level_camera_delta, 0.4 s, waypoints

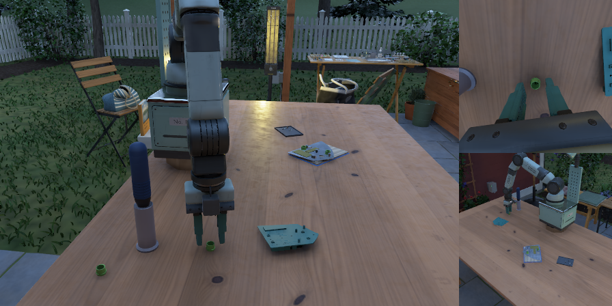R -39 448 636, 1 100 0, 99 -1 14, 36. Camera 1241, 0 38 93, 100 0 0

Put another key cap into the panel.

R499514500500500500500
